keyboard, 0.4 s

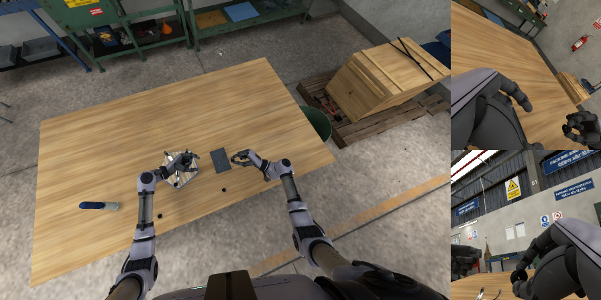R 47 745 236, -94 34 -3, -26 -64 72, 4, tips 15 33 124, 22 60 126, 5 44 65, -12 42 58, -28 39 53. L -143 709 204, 96 27 -8, -3 -19 -98, 27, tips 15 -18 124, 23 -75 125, 5 -44 74, -11 -40 66, -27 -38 59. Base. Camera 890, 0 93 36, 100 0 0

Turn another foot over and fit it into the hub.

R> a47 r17 i2 q4 j11 x4 thumb 1 -1 0 L> d22 f3 w13 k8 q8 l10 x1
